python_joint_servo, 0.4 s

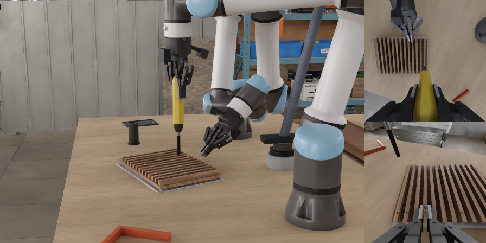R joints 64 22 139 199 119 -148, 263 30 81, 68 26 -69, 36 -93 0, 6. L joints 22 -14 110 96 90 -137, 370 150 296, -1 -1 -100, -36 93 0, 29. Camera 569 1569 539, -14 -96 -23, -99 15 0
right.servo_j([1.114, 0.385, 2.431, 3.473, 2.086, -2.579])
right.gripper.move(0.006)
left.servo_j([0.382, -0.242, 1.913, 1.668, 1.567, -2.386])
left.gripper.move(0.029)

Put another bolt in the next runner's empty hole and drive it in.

right.servo_j([1.118, 0.401, 2.434, 3.490, 2.087, -2.575])
left.servo_j([0.382, -0.242, 1.910, 1.665, 1.568, -2.386])
left.gripper.move(0.019)
